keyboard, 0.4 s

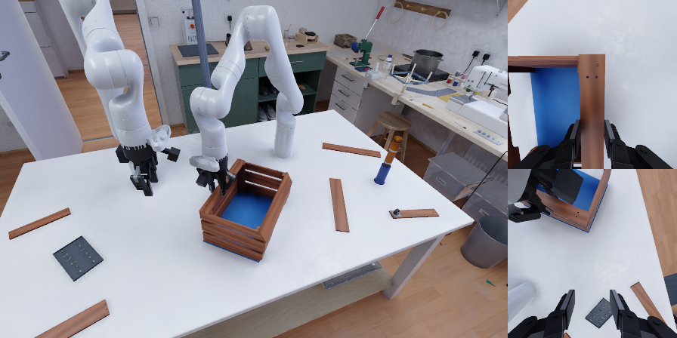R -272 506 535, 0 100 0, 2 0 -100, 48. L -106 625 640, 0 100 -1, -93 0 38, 31. Camera 807, 2 64 77, 100 -3 0

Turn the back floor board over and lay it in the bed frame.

R> x1 L> a2 w1 x31
